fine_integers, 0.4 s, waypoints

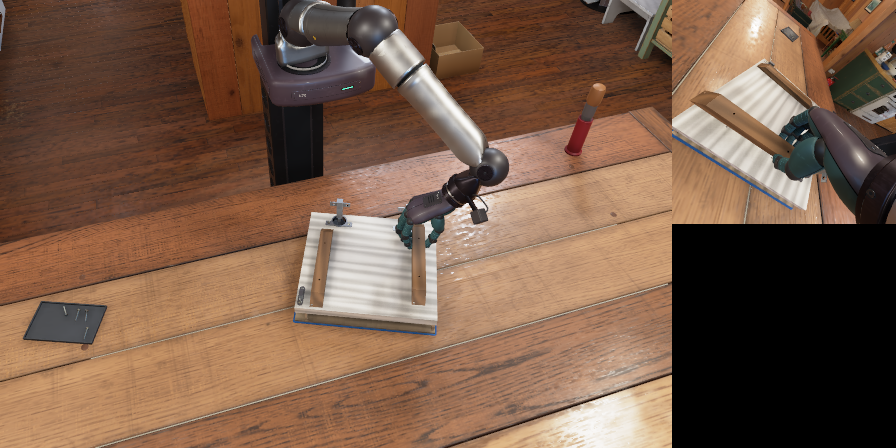R 618 104 108, 3 -2 -100, -32 -95 1, 21, tips 15 30 123, 21 66 125, 4 67 124, -13 66 122, -28 65 109. Base. Camera 1362 -338 1087, -64 21 -74, 31 95 1
61785,10378,10826,30849,-5019,498,2078,1536,3042,12331,2074,6589,12472,408,6651,12428,-1254,6592,12177,-2804,6533,10940,0,0,0

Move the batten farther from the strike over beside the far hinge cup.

61993,10432,7913,30873,-4988,584,633,1566,4653,11827,2040,5545,12176,460,6163,12271,-1238,6385,12089,-2795,6521,10938,-1,0,0
